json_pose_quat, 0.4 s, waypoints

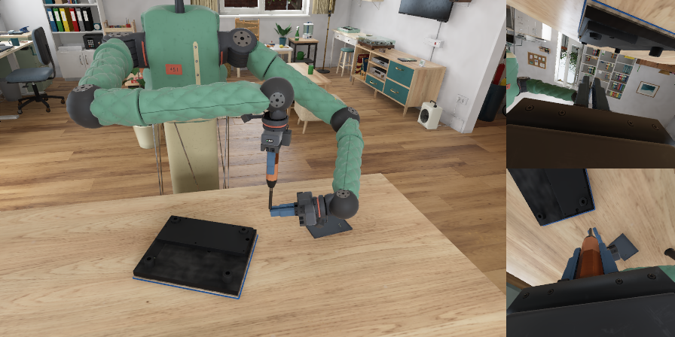R 763 227 294, 0 -1 -100, -90 44 0, 31. L 765 240 134, -25 -95 -19, 97 -26 0, 8. Base. Camera 1530 20 758, -84 17 -51, 19 98 1
{"right": {"position": [0.763, 0.227, 0.294], "rotation": [0.003, 0.530, -0.848, 0.005], "gripper": 0.031}, "left": {"position": [0.765, 0.240, 0.134], "rotation": [0.387, 0.611, 0.470, -0.505], "gripper": 0.008}, "base": [0.000, 0.000, 0.000]}

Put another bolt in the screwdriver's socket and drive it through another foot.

{"right": {"position": [0.765, 0.207, 0.304], "rotation": [0.004, 0.530, -0.848, 0.003], "gripper": 0.000}, "left": {"position": [0.767, 0.270, 0.133], "rotation": [0.372, 0.655, 0.442, -0.486]}}
